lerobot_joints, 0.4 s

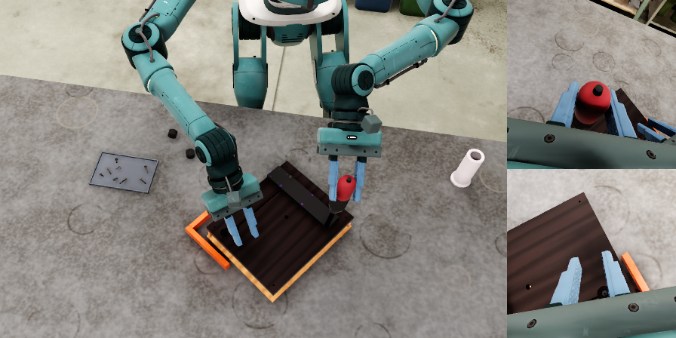R joints 82 35 -85 65 -102 53 8, 690 -206 849, 52 23 -82, 40 -91 0, 29. L joints 95 7 -86 64 -129 62 60, 698 -21 1003, 78 -13 -62, -12 -99 5, 33. Torso joints 297. Base. Camera 1155 -239 1830, -54 6 -84, 10 100 0
{"right_j1.pos": 81.6, "right_j2.pos": 34.6, "right_j3.pos": -84.6, "right_j4.pos": 65.2, "right_j5.pos": -101.7, "right_j6.pos": 53.2, "right_j7.pos": 8.4, "right_grip.pos": 26, "left_j1.pos": 94.8, "left_j2.pos": 6.6, "left_j3.pos": -86.2, "left_j4.pos": 63.8, "left_j5.pos": -129.2, "left_j6.pos": 62.3, "left_j7.pos": 60.0, "left_grip.pos": 30, "t1.pos": 296.8, "forward.pos": 0.0, "left.pos": 0.0, "turn_left.pos": 0.0}

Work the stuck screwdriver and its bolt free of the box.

{"right_j1.pos": 80.4, "right_j2.pos": 35.4, "right_j3.pos": -84.0, "right_j4.pos": 74.5, "right_j5.pos": -99.2, "right_j6.pos": 53.8, "right_j7.pos": 2.4, "right_grip.pos": 51, "left_j1.pos": 94.6, "left_j2.pos": 6.5, "left_j3.pos": -86.9, "left_j4.pos": 63.6, "left_j5.pos": -130.3, "left_j6.pos": 62.1, "left_j7.pos": 60.1, "left_grip.pos": 9, "t1.pos": 297.0, "forward.pos": 0.0, "left.pos": 0.0, "turn_left.pos": 0.0}
